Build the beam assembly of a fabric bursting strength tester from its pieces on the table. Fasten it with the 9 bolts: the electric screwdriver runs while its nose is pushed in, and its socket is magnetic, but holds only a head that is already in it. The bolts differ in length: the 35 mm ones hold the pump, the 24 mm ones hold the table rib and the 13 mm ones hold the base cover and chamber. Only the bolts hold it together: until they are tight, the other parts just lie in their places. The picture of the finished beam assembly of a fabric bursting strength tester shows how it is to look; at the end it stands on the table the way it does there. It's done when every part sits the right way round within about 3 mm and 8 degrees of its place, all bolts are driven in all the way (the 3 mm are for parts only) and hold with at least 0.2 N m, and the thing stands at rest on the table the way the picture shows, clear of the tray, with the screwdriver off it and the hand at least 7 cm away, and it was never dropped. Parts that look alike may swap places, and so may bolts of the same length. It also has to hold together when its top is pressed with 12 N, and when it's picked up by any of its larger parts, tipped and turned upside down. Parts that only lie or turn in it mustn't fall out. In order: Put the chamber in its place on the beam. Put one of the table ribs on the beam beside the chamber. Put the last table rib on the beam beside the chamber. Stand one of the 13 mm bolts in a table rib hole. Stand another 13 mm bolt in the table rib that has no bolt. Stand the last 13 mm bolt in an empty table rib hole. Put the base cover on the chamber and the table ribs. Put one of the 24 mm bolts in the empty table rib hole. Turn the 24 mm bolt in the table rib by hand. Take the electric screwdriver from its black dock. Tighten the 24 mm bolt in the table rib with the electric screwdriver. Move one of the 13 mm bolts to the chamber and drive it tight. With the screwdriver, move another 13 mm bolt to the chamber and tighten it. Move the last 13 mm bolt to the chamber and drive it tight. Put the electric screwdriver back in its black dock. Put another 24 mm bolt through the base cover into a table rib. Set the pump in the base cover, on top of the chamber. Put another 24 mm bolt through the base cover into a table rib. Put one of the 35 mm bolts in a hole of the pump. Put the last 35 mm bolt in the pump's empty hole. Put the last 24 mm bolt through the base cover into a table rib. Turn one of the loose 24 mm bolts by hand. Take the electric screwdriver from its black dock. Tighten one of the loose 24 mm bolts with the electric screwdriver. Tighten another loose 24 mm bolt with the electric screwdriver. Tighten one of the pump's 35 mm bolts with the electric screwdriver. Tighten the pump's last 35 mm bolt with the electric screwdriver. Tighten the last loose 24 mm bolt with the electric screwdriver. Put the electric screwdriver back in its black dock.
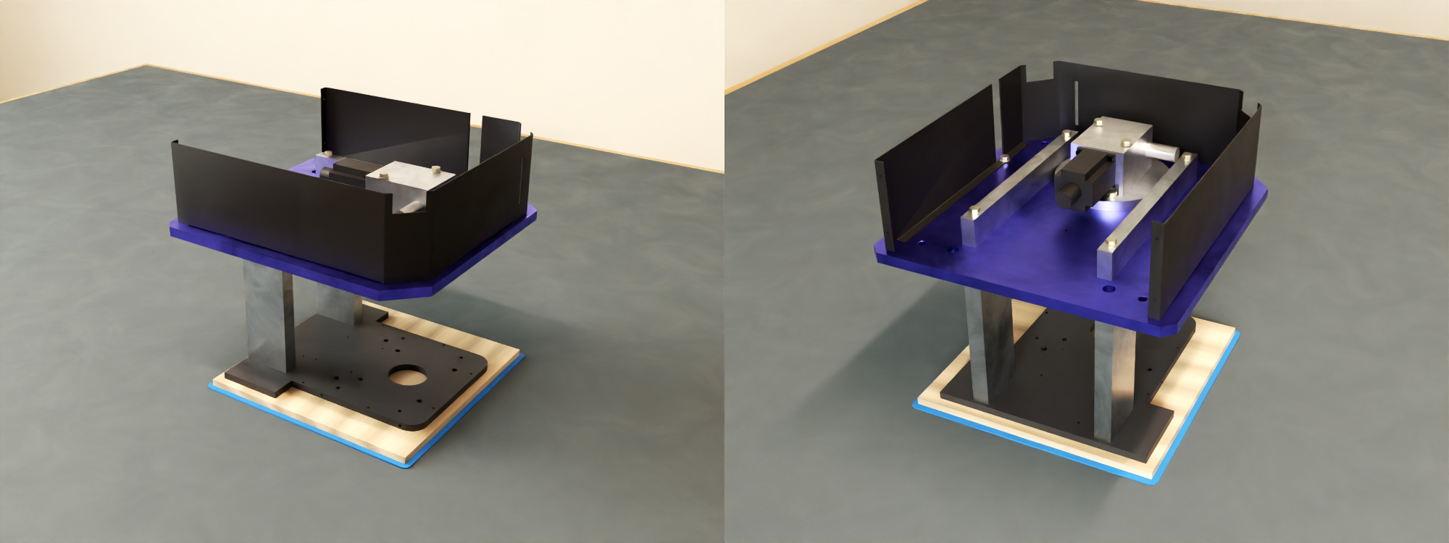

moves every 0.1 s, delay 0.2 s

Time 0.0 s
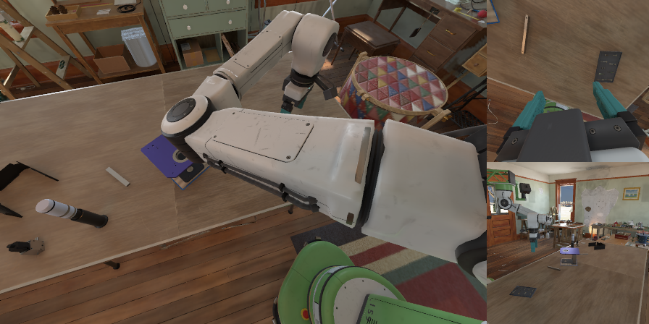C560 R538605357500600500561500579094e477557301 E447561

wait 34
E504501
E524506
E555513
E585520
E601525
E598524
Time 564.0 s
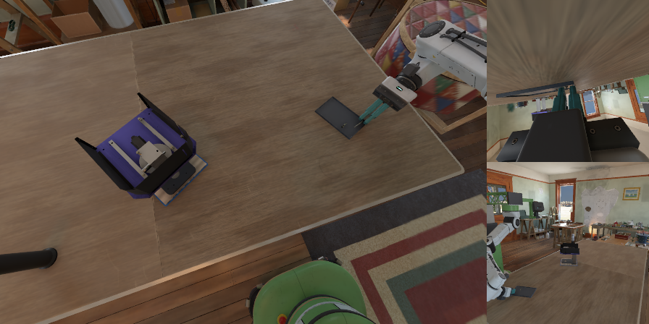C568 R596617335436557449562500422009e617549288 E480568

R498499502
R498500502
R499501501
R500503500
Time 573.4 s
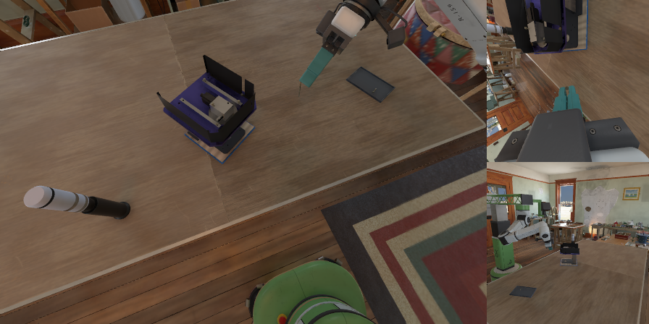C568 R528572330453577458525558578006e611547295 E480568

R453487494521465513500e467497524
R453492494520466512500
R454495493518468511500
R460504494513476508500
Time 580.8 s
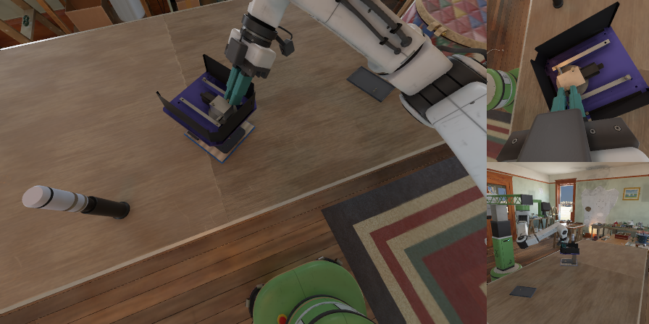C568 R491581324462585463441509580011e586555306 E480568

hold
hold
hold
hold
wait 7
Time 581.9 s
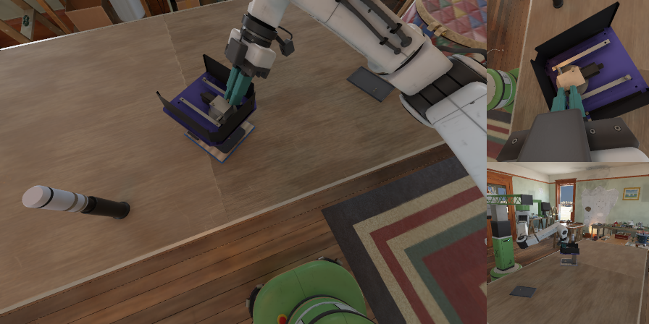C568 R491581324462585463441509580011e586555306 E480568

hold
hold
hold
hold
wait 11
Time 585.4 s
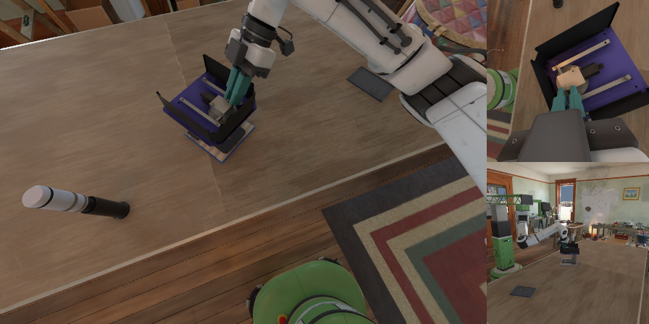C568 R491581324462585463441509580011e586555306 E480568

R505478502
R513473504501500499500
R529481509504499496500
R543495514507499493500e529475495
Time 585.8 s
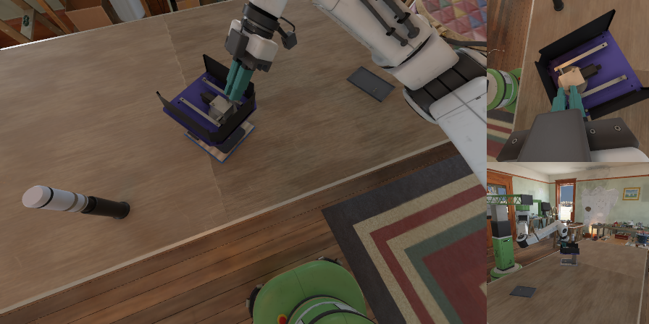C568 R492574325462585463441508580011e587550308 E480568

R549504516509499490500e534470493
R549508517511499487500e530471492
R547511518513499486500e526469493
R546512519513498486500e524472492
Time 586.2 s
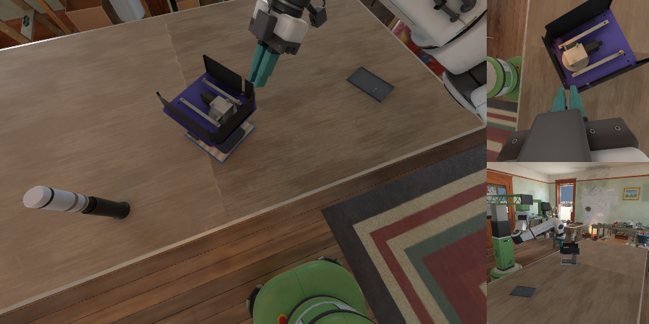C568 R510572330473592473441506580011e599540305 E480568

R546513518513498486500
R547513517513499485500
R549514516513499485500e519492486
R549514517513499485500
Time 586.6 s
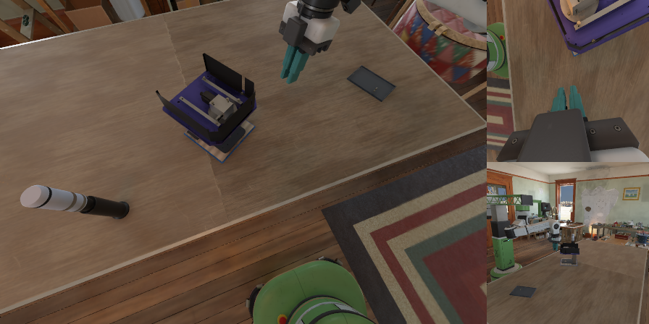C568 R530577338493599491440503580011e609531301 E480568

R548515517513499485500
R547516516513498485500
R546514518513498486500e515495487
R546512519513499486500
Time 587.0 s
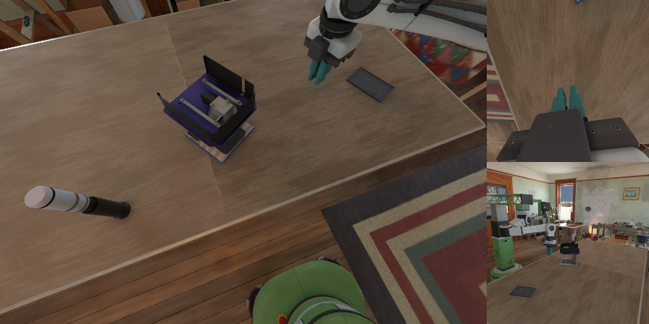C568 R554586346518598512439501579011e616531294 E480568

R546512518513499485500
R546513517513499485500
R547514516512499485500
R548516515512499485500
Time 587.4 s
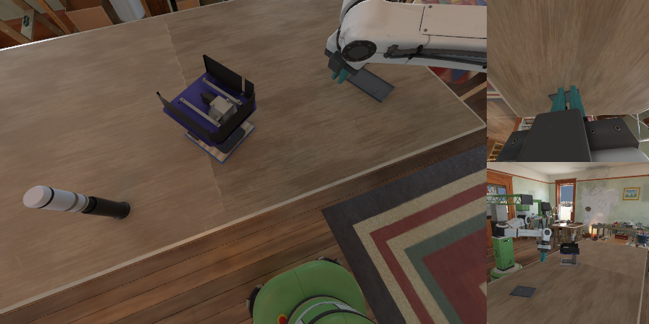C568 R571590353535589528438500578011e622529289 E480568

R548517516513498485500
R547518516513499485500e508514488
R544518515513499485500
R543518514512499485500
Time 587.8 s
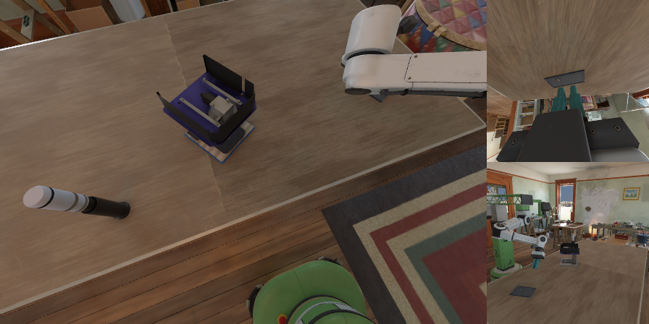C568 R594598361555570545436500577011e626532284 E480568

R543518514510499487500
R539520513508499491500
R530521510505500495500
R519520507503500498500e498518494
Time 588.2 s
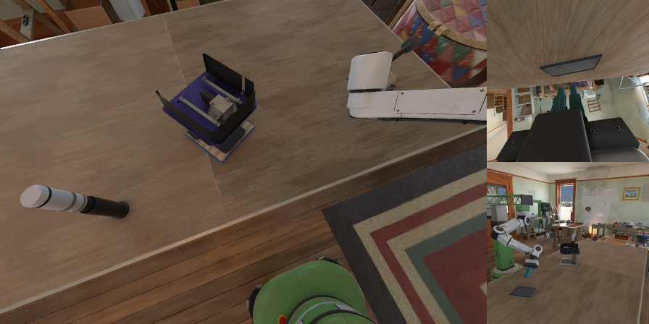C568 R610604367565553554435501576011e627537281 E480568

R509516504e498520493
R503511500
R500508500e499510497
R500504500
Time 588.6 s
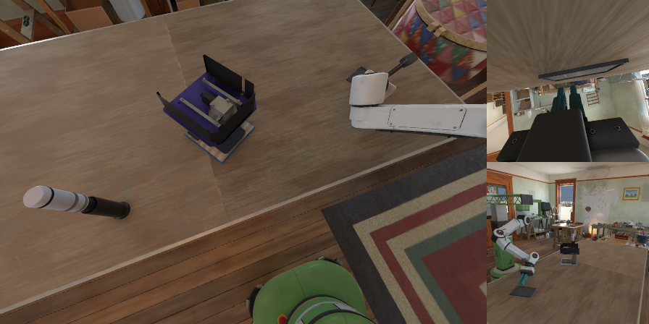C568 R617613369566549556435500576011e626545279 E480568

hold
R500500500500500499500
hold
hold
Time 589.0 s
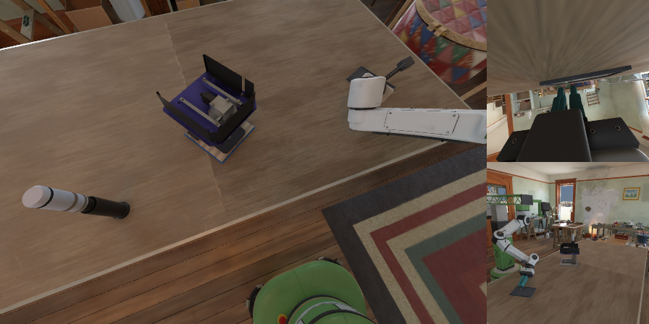C568 R618614369566549557435500576011e626546279 E480568

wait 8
R500501500
R500504500
R499506500
R500505500
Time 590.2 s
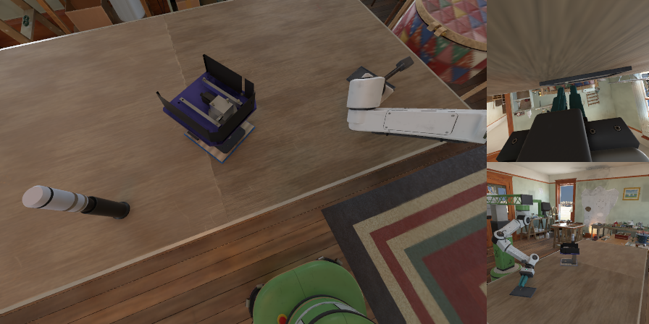C568 R618615369567549556435500576011e626547279 E480568

R500504500
R500504500
R500504500
R500504500e500508496
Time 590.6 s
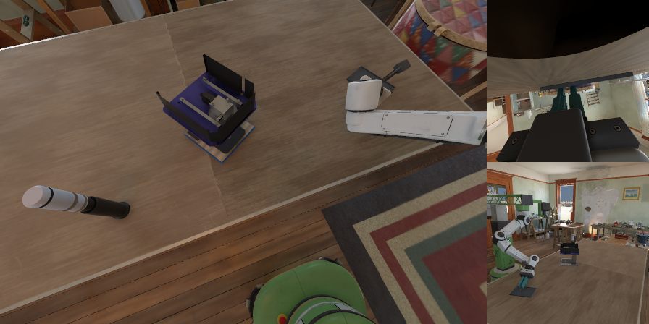C568 R617617369567549556435500576011e625548279 E480568

R500500500e500500500
R500500499
hold
hold
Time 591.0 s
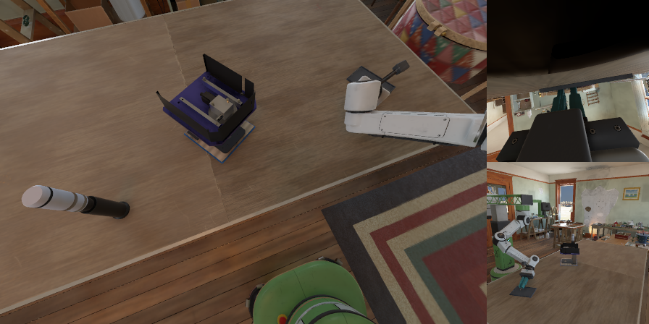C568 R617617369567548557435500576011e625548279 E480568

hold
hold
R500500500500500501489
hold
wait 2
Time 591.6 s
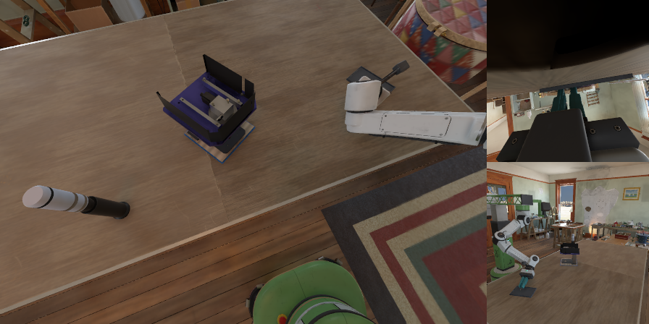C568 R617618369566549557435500576011e625548279 E480568

hold
hold
hold
hold
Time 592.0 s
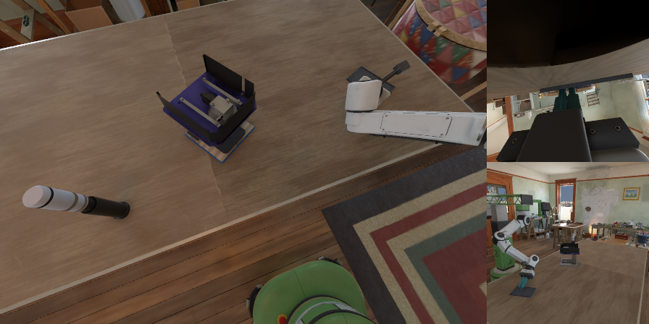C568 R617618369566549557435500576006e625548279 E480568

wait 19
R500497500
R500491499
R493484497
R482478495498500500500
R469475493495499500500
R458475491492499500500
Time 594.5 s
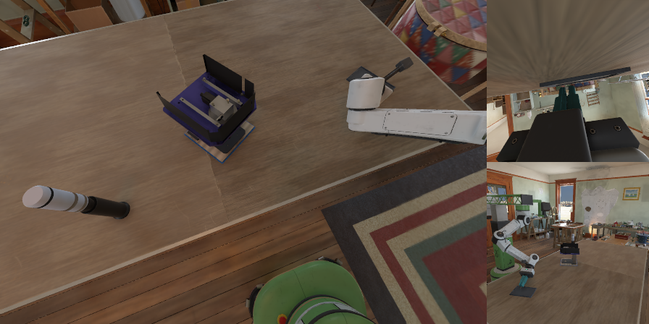C568 R615613368566549557435500576006e626545279 E480568

R451478489489498501500
R450478487486497502500
R451479485484497502500e485486522
R452481486483497502500
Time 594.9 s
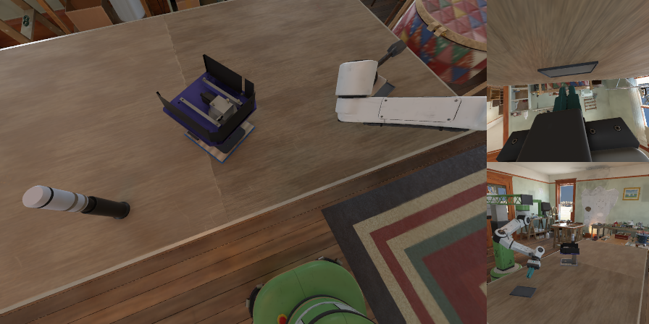C568 R597603364564557551433509573006e622541286 E480568

R451482488483496503500e478481527
R449483488483496504500e473466532
R447482488484495504500e468453534
R448482489484495504500e464448531
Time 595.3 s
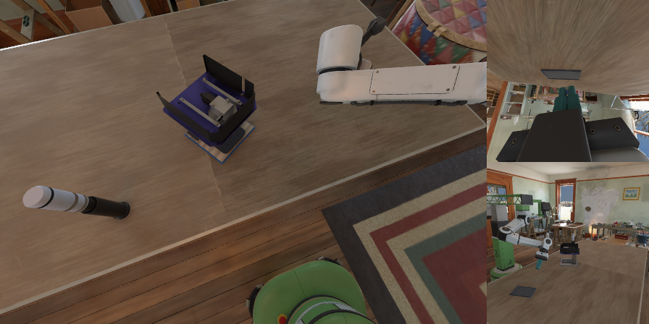C568 R576595358559571540428523565006e613531297 E480568

R450481489484495504500e461447526
R450480488484495505500e462456520
R451482487484495505500
R451481487484495505500e467480512
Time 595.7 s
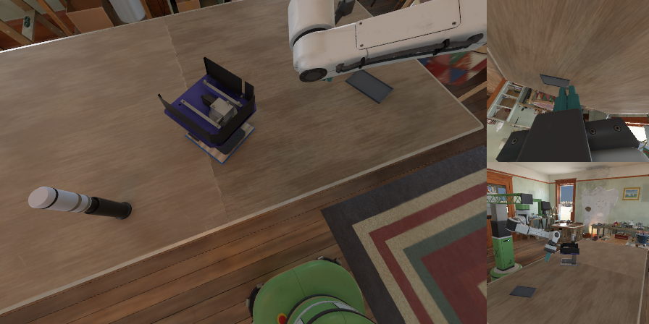C568 R552589353551582524421534551006e597514309 E480568

R450478489485494506500e464474511
R448480489485494506500
R448480489486494506500
R449483489486494506500e466499509
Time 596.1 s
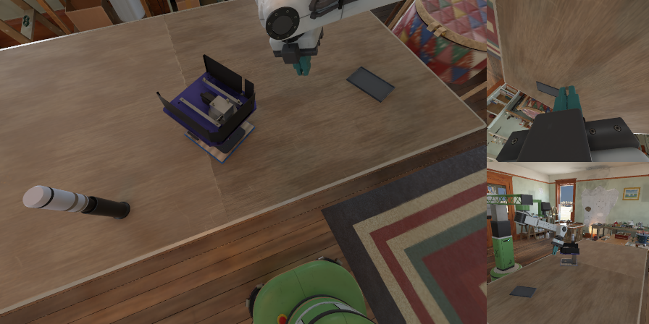C568 R533578348544589511415537538006e583503314 E480568

R449484489486493507500e463490507
R449484488486493507500e461487505
R449483488486494508500
R450485489486494508500e464504504
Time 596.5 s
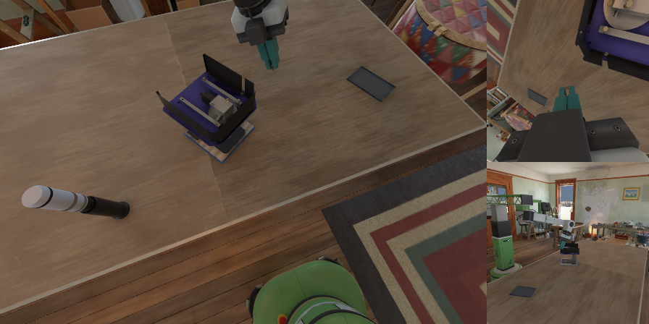C568 R508570343534594494408535519006e567500317 E480568

R451486490487493508500
R451488489487493508500
R451492488487494509500e462511501
R449496487488494509500
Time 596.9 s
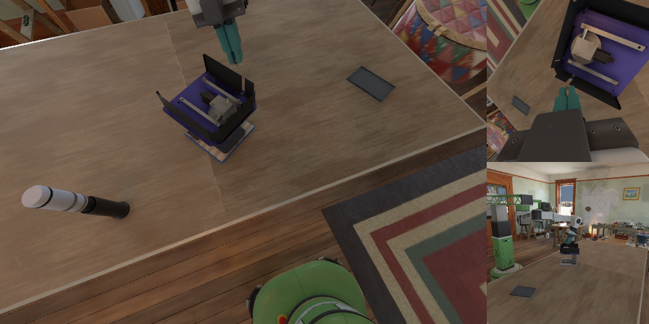C568 R489564339526594479404527505006e551502319 E480568

R450504487489494509500e459515497
R453517487490494508500
R462527490493496506500
R476533494496498504500
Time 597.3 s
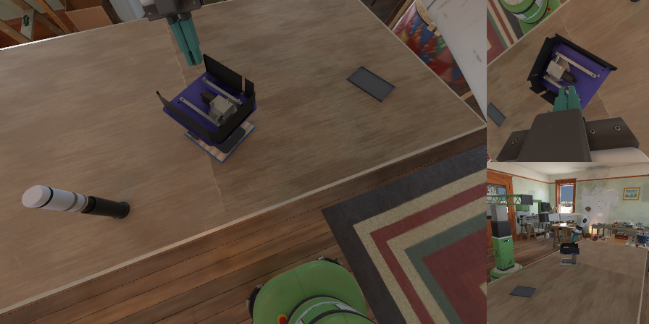C568 R468564333516592464401515492006e533509317 E480568

R489529498e490516498
R496520500
R499511500
R501507500
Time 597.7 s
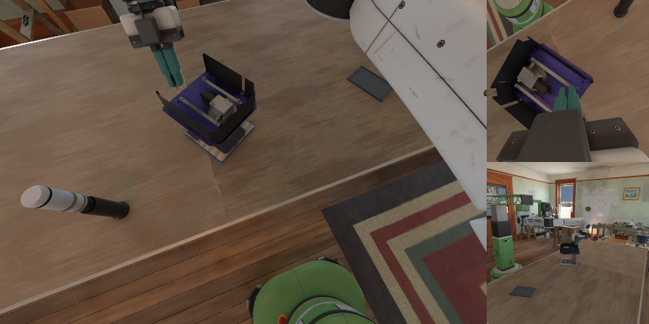C568 R459577331513590459401510489006e527516316 E480568

R501504500
hold
hold
hold
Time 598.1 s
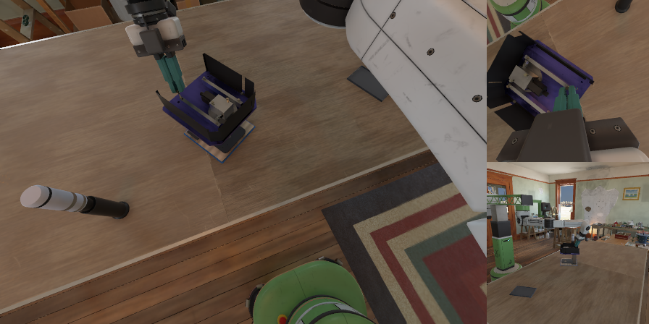C568 R459579331513591460401509489006e527518316 E480568

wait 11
R501499501
R502500501
hold
R500501499
R500502500
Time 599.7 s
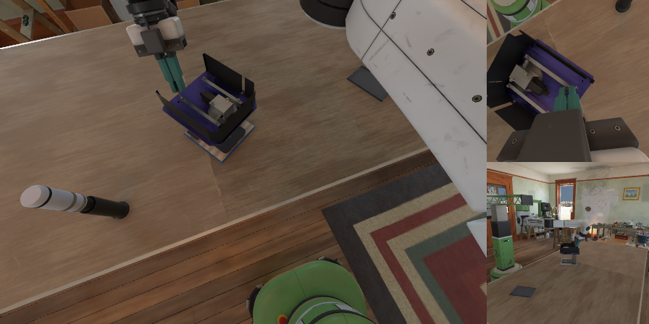C568 R459579331513591460401509489006e527518316 E480568

R500503500
R500504500
R500504499
R500504500
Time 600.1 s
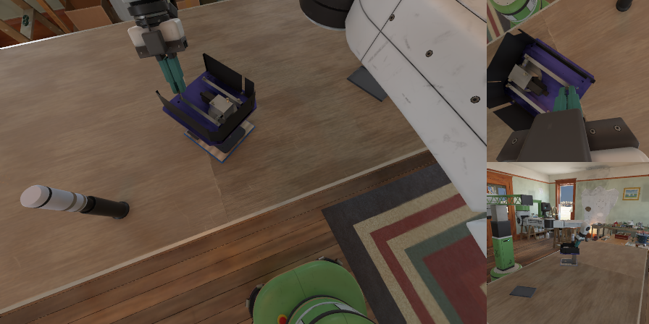C568 R459581331513591460401509489006e527519316 E480568

R500505500
R500505500
R500505500
R500503500
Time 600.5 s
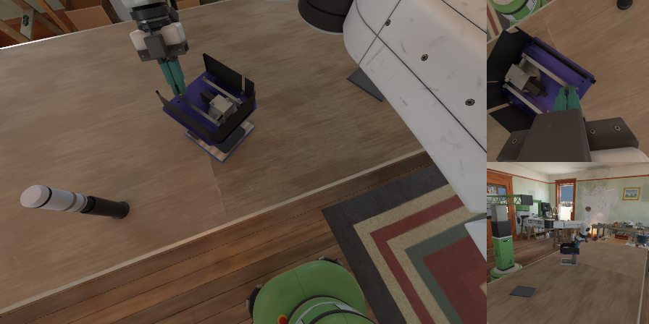C568 R459583331513591460401509489006e527520316 E480568

R500502500
R500501500
R500501500
hold
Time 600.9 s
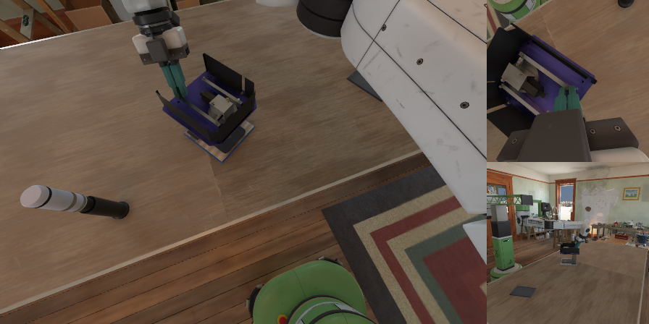C568 R459584331513591460401509489006e527521316 E480568

hold
hold
hold
hold
R500500500500500500515
R500500500500500500506
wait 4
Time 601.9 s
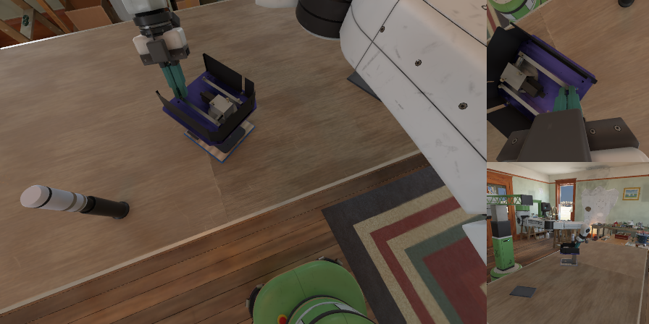C568 R459584331513590460401510489006e527521316 E480568

hold
hold
hold
hold
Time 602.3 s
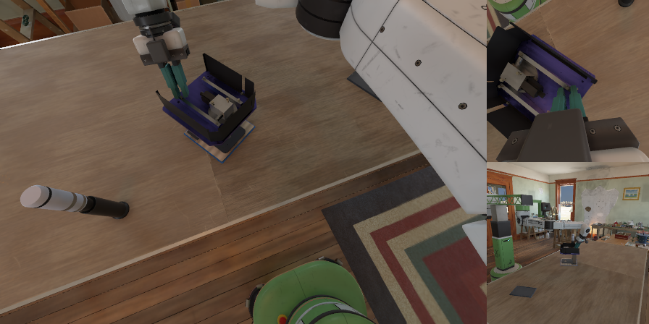C568 R459584332513591460401509489012e527521316 E480568

hold
hold
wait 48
R500497499
R501493499
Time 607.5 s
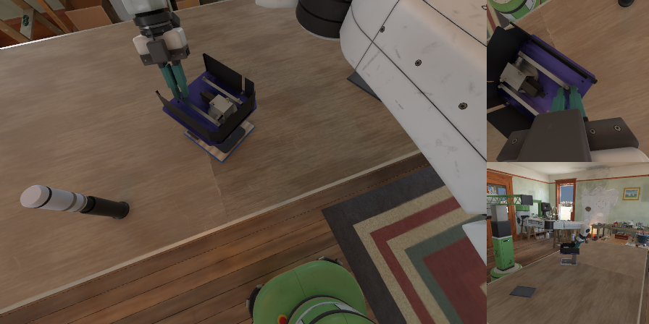C568 R459584332513591460401509489012e527521316 E480568

R503487501502499501500e506489502
R505482505505497503500
R511481511510494506503
R519483518515490509500
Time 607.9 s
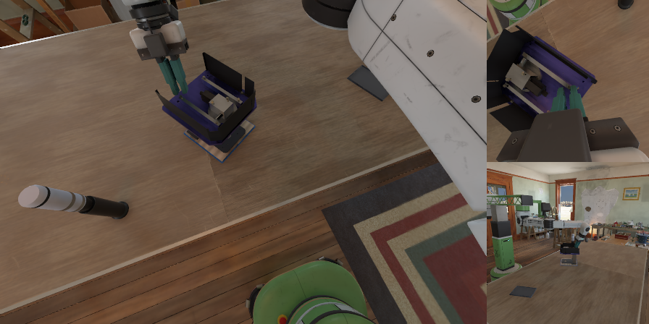C568 R461577333511593465401507486012e530516317 E480568

R523489524518488509500
R523496525518488508500e542489504
R519504521516490507500
R513512515511493505500
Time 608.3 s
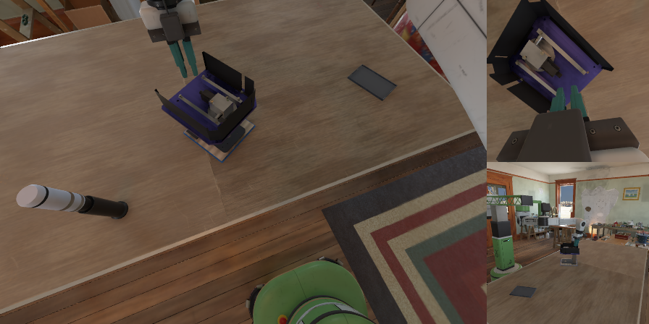C568 R470575343503600491404500471015e547512320 E480568

R506516508506496502500
R502512503503498501500
R501508499
R500506499
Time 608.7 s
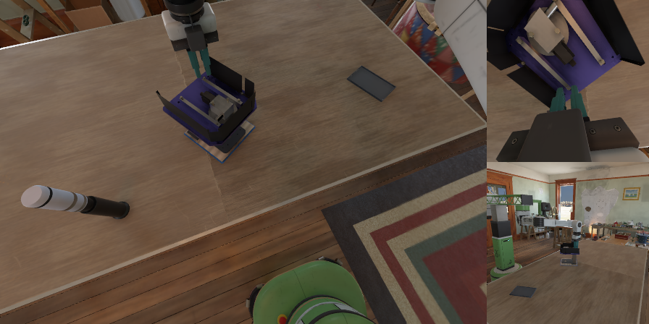C568 R472581346500600500406500465015e554514320 E480568

R500503499
hold
hold
hold
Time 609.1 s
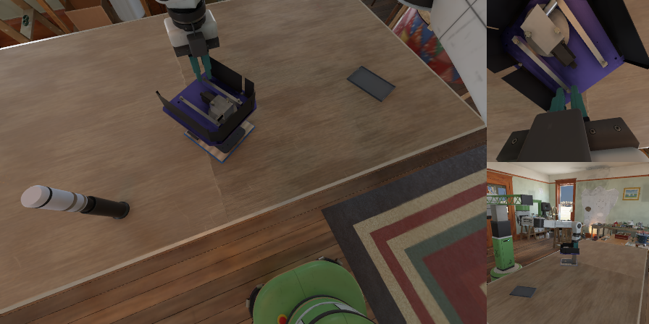C568 R472582345500600500406500465015e554515320 E480568

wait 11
R500500500
R500501500
R500503500
R500505500
R499505500
hold
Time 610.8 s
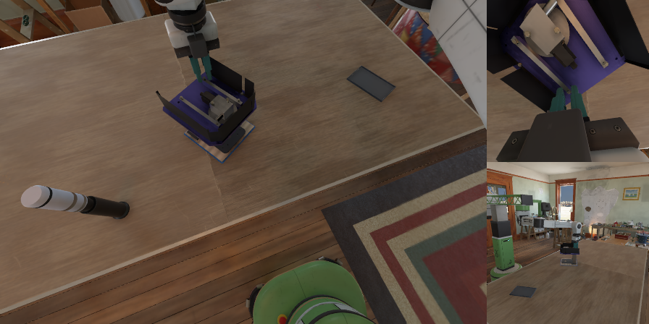C568 R472583345500600500406500465015e554516320 E480568

R500501500500500500495
R500500500
hold
R500499500500500500497
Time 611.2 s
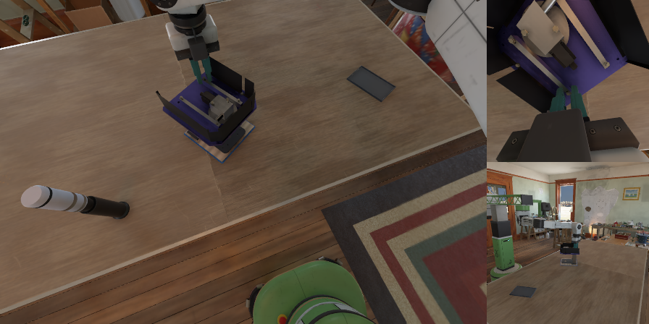C568 R472584346500600500406500465011e554516320 E480568

R500499500500500500497
hold
R500500499500500500497
hold
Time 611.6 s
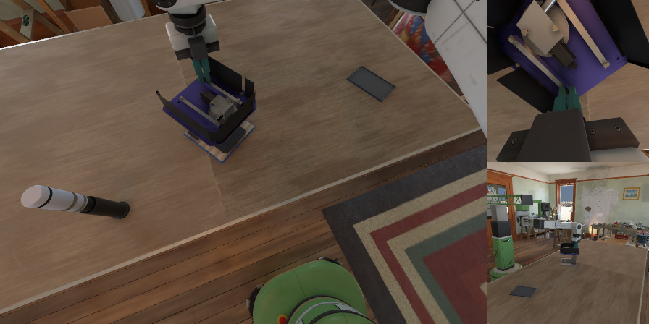C568 R472584346500600500406500465006e554516320 E480568

hold
R500500500500500500504
R500500501
R499500501e498496500
